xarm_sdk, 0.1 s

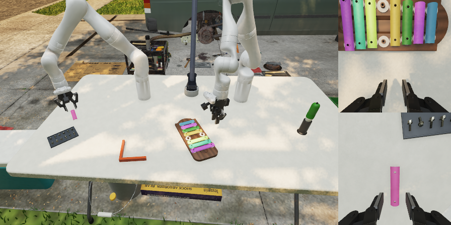R 279 -748 66, 0 1 -100, 58 -82 -1, 44. L 367 127 82, 2 -4 -100, -91 -41 0, 30. Camera 1208 -29 790, -78 -9 -62, -9 100 -3
right.set_servo_cartesian([278.7, -748.2, 66.1, -179.4, -0.2, 35.2])
right.set_gripper_position(438)
left.set_servo_cartesian([367.3, 127.3, 82.3, 180.0, -2.2, -65.9])
left.set_gripper_position(297)

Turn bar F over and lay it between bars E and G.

right.set_servo_cartesian([278.1, -748.1, 67.3, -180.0, -0.2, 35.2])
left.set_servo_cartesian([367.3, 127.5, 82.4, 180.0, -2.3, -65.8])
